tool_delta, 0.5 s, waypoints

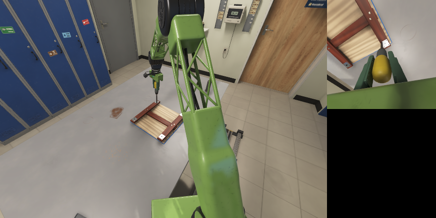R -58 571 870, -3 100 -3, -60 0 80, 34. Base. Head -5 42. Camera 748, 0 67 74, 100 0 0

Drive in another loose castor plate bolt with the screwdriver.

R501499496500500501488 B500500500 E501500
